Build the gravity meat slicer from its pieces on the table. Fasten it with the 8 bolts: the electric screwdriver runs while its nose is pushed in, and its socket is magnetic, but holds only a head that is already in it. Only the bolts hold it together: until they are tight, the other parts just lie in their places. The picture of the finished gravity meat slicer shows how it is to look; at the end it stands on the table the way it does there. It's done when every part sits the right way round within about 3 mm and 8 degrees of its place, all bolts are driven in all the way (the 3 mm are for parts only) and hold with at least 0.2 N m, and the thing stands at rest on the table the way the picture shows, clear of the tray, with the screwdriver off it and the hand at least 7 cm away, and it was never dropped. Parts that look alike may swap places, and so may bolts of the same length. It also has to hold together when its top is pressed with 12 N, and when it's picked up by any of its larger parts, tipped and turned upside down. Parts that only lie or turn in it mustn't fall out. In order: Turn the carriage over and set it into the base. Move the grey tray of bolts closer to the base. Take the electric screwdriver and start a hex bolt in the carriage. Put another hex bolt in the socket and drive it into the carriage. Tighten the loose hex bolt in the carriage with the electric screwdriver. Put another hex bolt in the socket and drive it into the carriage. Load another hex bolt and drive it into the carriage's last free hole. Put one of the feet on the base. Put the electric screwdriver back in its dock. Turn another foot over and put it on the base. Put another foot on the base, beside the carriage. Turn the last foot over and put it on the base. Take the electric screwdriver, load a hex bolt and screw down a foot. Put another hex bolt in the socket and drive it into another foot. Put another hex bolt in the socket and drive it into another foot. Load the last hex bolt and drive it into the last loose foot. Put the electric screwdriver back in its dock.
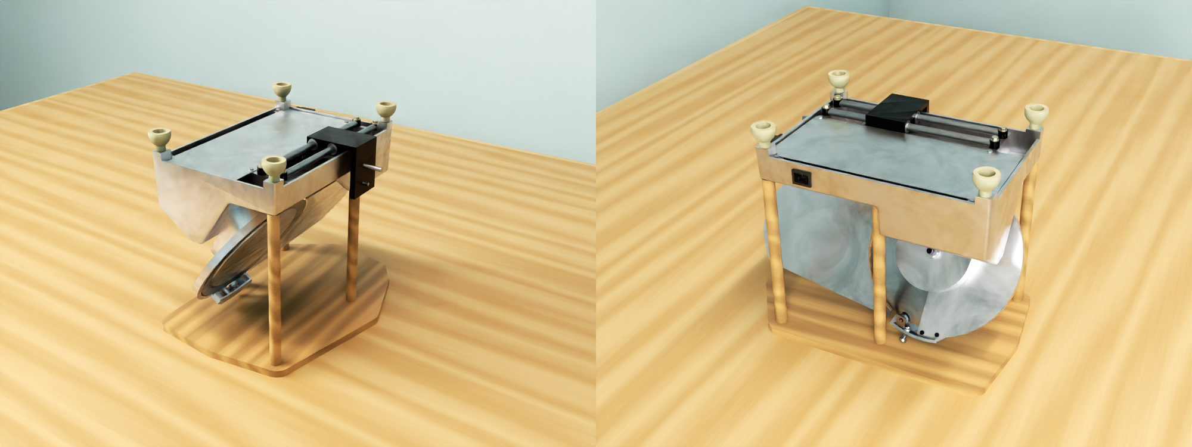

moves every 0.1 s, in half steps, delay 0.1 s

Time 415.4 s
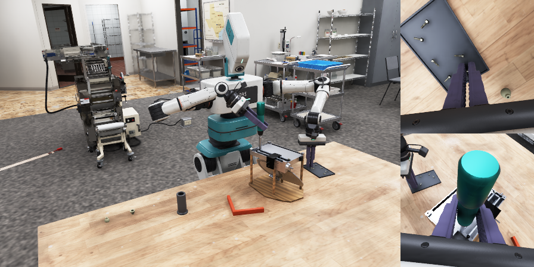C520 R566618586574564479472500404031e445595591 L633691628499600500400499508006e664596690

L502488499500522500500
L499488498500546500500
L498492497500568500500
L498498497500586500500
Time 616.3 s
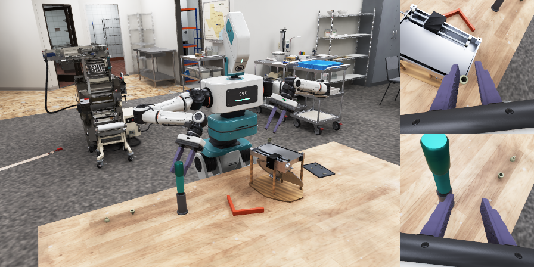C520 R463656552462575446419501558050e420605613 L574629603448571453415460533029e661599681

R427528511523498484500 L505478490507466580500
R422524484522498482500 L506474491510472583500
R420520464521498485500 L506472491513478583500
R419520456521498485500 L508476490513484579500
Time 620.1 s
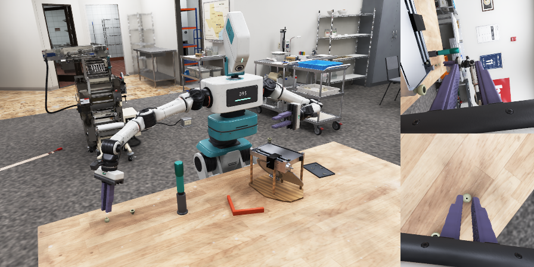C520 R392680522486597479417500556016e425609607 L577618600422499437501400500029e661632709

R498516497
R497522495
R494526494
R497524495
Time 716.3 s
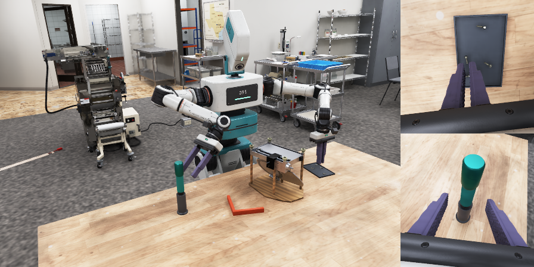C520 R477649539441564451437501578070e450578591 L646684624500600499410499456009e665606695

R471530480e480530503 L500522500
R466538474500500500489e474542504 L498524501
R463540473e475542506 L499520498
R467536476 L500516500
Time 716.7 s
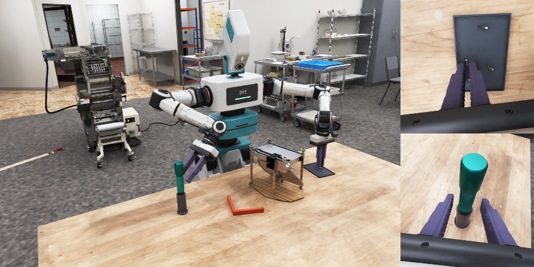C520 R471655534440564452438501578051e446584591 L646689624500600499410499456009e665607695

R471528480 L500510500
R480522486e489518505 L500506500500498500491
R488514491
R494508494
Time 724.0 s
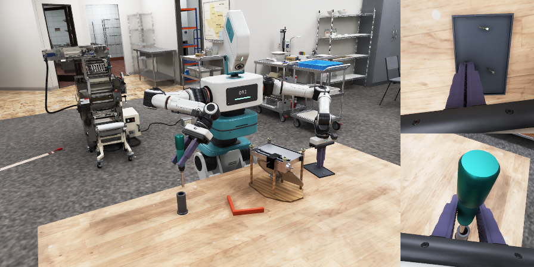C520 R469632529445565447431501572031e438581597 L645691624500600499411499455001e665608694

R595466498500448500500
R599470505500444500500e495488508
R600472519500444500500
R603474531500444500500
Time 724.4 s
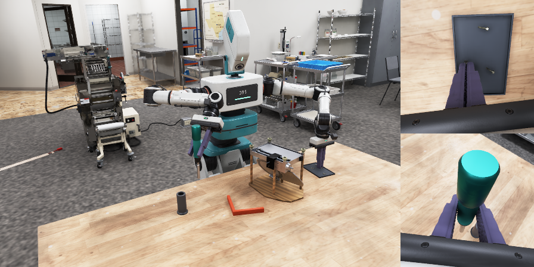C520 R489624529468565430409500541031e438579598 L645691624500600499411499455001e665608694

R601476539499444498500
R598476546501444497500e485496514
R597474548502442499500
R599472547500442500500
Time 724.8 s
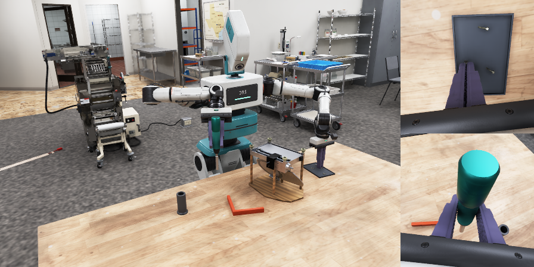C520 R511619538500564424400500500031e436578600 L646691624500600499411499455001e665609694

R599472547500444500500
R598474550502444499500e499490503
R595472552501442497500
R588470556501442497500
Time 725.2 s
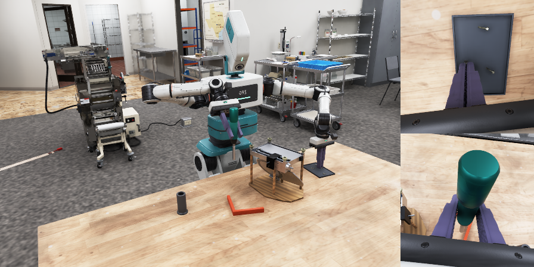C520 R532613549531565431409499458031e436576600 L646691624500600499411499455001e665609694

R577472565502444499500
R569474575502444499500e498496504
R564476583501444497500
R561478585501446497500
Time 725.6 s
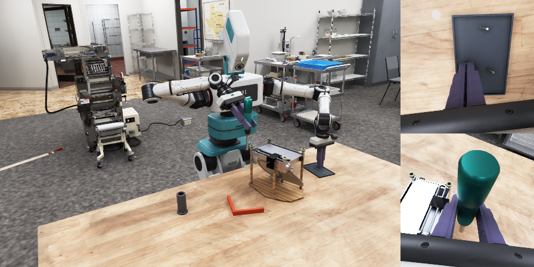C520 R549608564557565451435499424031e436575601 L646691624500600499411499455001e665609694

R552488574501452497500
R540496558501462497500
R527508537502476499500
R517516520502488499500e503500498
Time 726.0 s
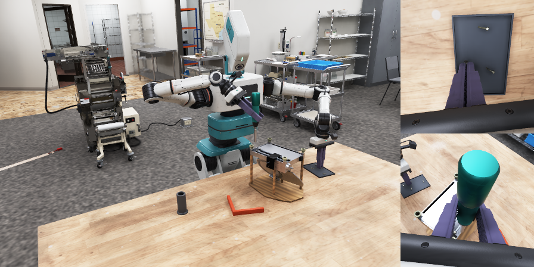C520 R560605580572564473466499406031e437576599 L646691624500600499411499455001e665609694

R507516508500494500500
R499510503
R497506499
hold
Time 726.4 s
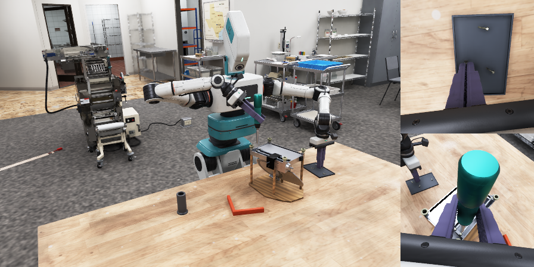C520 R562608583573565478472499404031e438576599 L646691624500600499411499455001e665609694

hold
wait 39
R500500500
R500504500
R500506500
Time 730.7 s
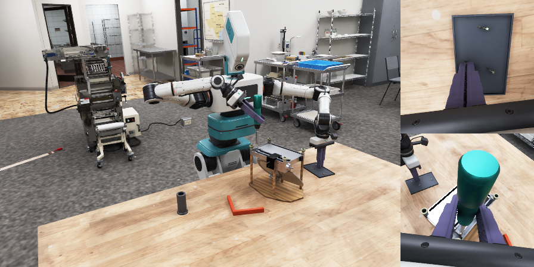C520 R562609583573565478471499404031e438576599 L646691624500600499411499455001e665609694

R498508501
R498508501
R498508501
R498510501
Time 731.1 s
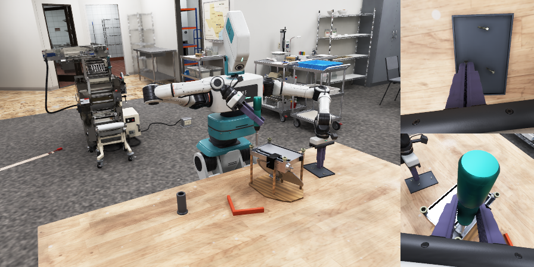C520 R562611583573565478471499404031e438577599 L646691624500600499411499455001e665609694

R500510500
R500510500
R500510500
R502510499
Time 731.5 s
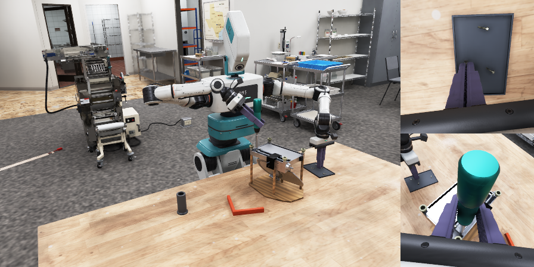C520 R562614583573565478471499404031e437578599 L646691624500600499411499455001e665609694

R502508499
R501506502
R501506502
R500504500
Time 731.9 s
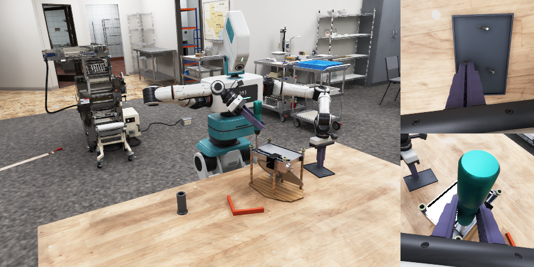C520 R562616583573565478471499404031e437579598 L646691624500600499411499455001e665609694

R500504500
R498504501
R498506501
R500508500
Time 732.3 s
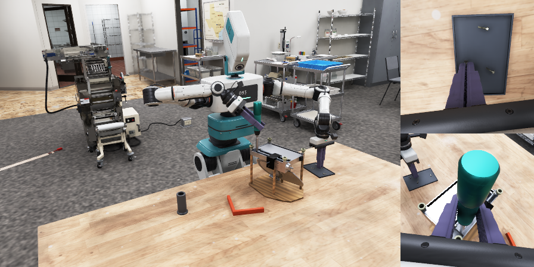C520 R562617583573564478471499404031e437579598 L646691624500600499411499455001e665609694

R500498500500500500500 L500500500
hold
hold
hold
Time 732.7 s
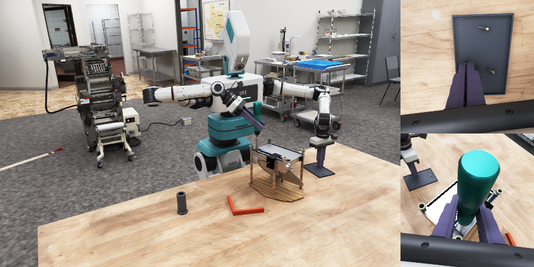C520 R562617583573564478471499404031e437579598 L646691624500600499411499455001e665609694

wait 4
R500502500
R500508500
R500512500
R502514499
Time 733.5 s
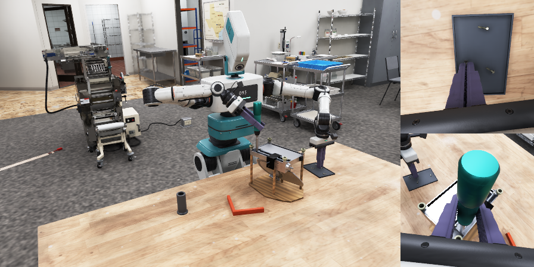C520 R562617583573564478472499404031e437580598 L645691624500600499411499455001e665609694

hold
hold
R500508500
R499510498502502499500
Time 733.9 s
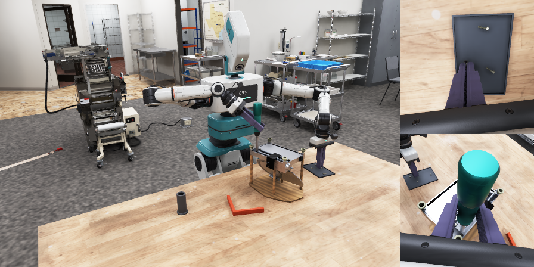C520 R562618583573564478473499404031e437580598 L645691624500600499411499455001e665609694

hold
R502510499
hold
R502510499
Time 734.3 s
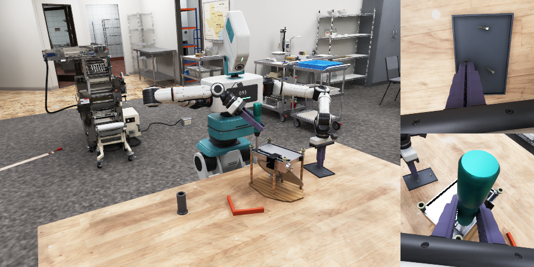C520 R562618583573564478472499404031e437580598 L645691624500600499411499455001e665609694

R502512499
hold
hold
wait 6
Re509584473
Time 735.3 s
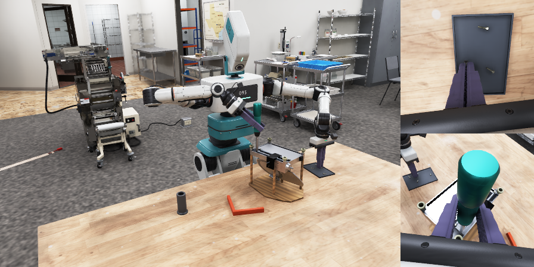C520 R562618583573564478472499404031e437580598 L645691624500600499411499455001e665609694

hold
hold
R499508498 L500498500
R502502499 L499486498
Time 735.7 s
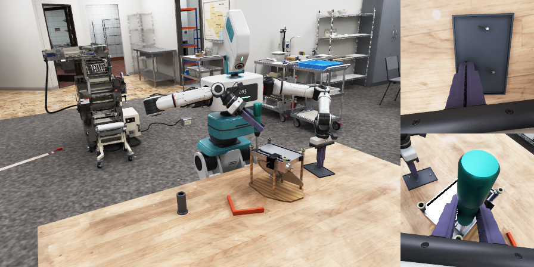C520 R562618583573564478471499404031e439590595 L645691624500600499411500455001e665608694

R502496499 L499472498
R502488499 L496458498498504504500
R500478500 L489444493494512509500
R503460501 L481436488487522517500
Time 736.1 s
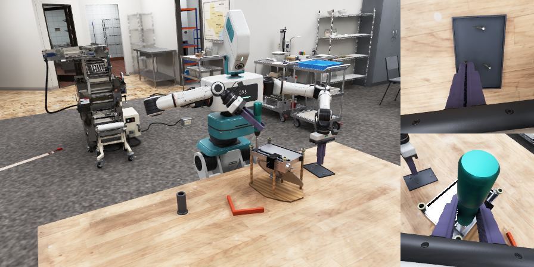C520 R562617582573565478471500404031e439590595 L645684623498600498410497457001e665606695

R505450501 L470438481477536528500
R513450502 L459442476468548536500
R529454508 L450446472457554538500
R548464518 L446446469450556537500
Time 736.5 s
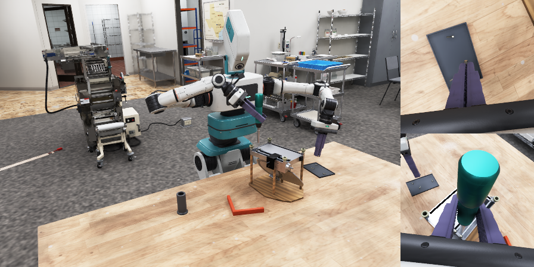C520 R564606583573565478471500404031e442586593 L637670619474595483405472489001e667604702

R570472527e573462470 L445446470442554535500
R585480532 L447444471437550531500
R592486535 L451442469431546528500
R595488536 L452440468427542526500
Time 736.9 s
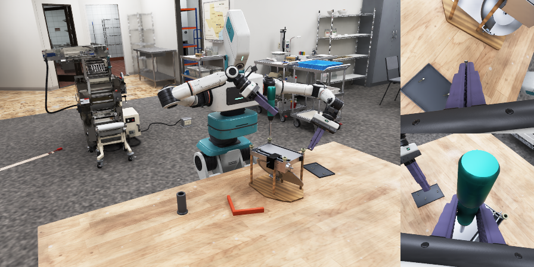C520 R578601588573565478471500404031e457579587 L627660613445575464417456535001e667608712

R596488535e601466490 L454438470425536522500
R596490535 L454438474424530521500
R593490534 L459446478429522518500
R589492530 L468456482441514515500
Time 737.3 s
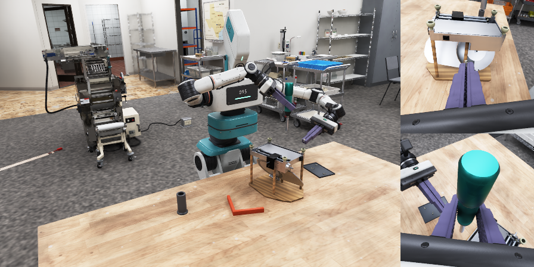C520 R602599597573565478471500404031e481572584 L616645605421534449441481579001e666617715

R576494524 L478470487459508509500
R558500519 L486482492477504505500
R535504511 L493492497489502502500
R518506506
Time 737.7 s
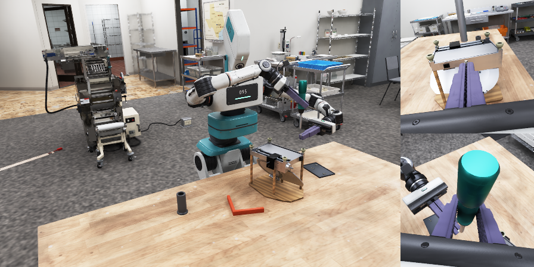C520 R617599602573565478471500404031e498569587 L612639603417515447446499584001e663624714

R505504501e504496502
hold
hold
hold
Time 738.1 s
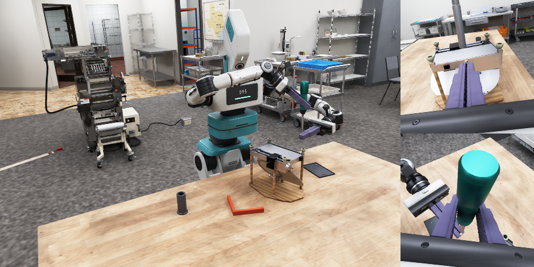C520 R618600603573564478472500404031e500569587 L612639603417515447446500584001e663625714

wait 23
R500500500
R498506501
R497512499
R496516500
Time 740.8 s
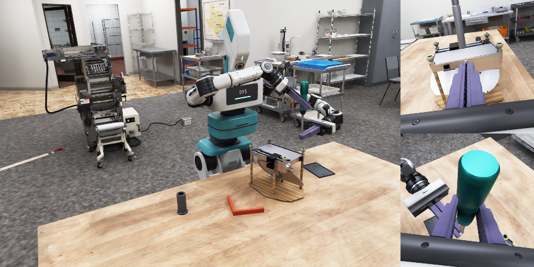C520 R618601603573564478472500404031e500569587 L612639603416515447446500584001e663625714

R497516502
R498514501
R500512500
R500512500
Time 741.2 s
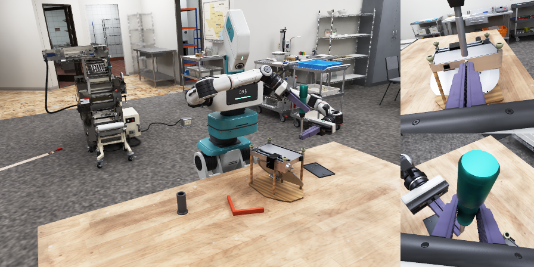C520 R618605602573564478472500404031e500571586 L612639603416515447446500584001e663625714

R500512500
R500512500
R498512501 L500498500
R497512499
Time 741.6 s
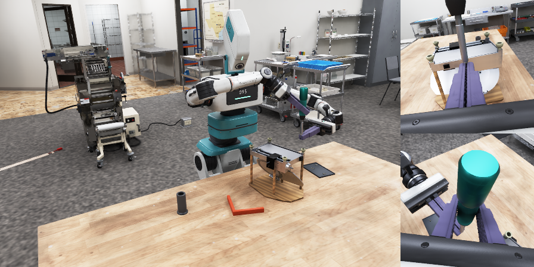C520 R618607602574564478472500404031e500572586 L612640603417516447446500584001e663625714

R499510498
hold
R500508500
hold
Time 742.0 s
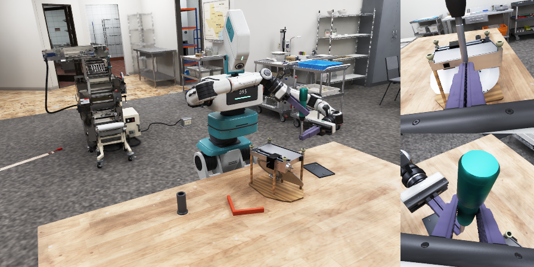C520 R618608602574564478472500404031e500573586 L612640603417516447446500584001e663624714

hold
R500504500
R500500500
R500498500
